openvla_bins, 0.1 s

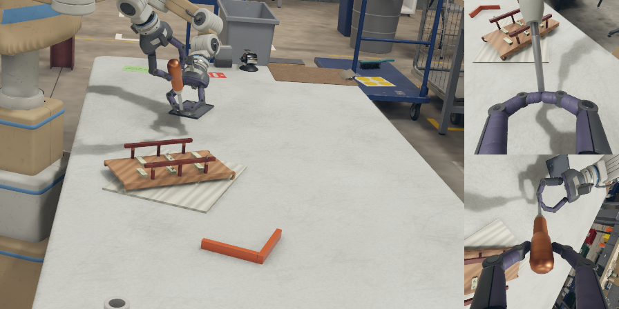R -148 -217 1959, 36 63 69, 67 -68 28, 29, tips 0 -24 145, 0 22 146. L -140 -120 2127, -26 85 -46, -96 -18 21, 0, tips 0 6 129, 0 -6 130. Base. Camera 739, 9 -93 -36

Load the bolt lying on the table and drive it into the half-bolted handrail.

128 128 128 130 134 141 29 128 128 128 128 128 128 128 128 128 128 128 128 0 128 128 128 128 128 128 128 128 128
